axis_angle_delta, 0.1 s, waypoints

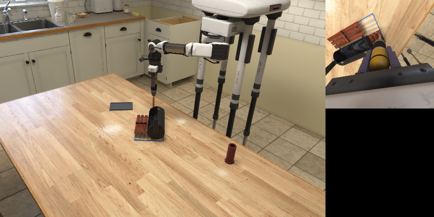R 611 -101 221, 0 0 -100, -82 -58 0, 36. Base. Camera 1571 998 891, -60 -63 -50, -74 67 4

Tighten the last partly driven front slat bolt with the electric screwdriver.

position: 0.1 -0.1 0.1; rotation: 0.23 0.03 -0.97 0.5; gripper: 0.0
base: 0.0 0.1 0.0
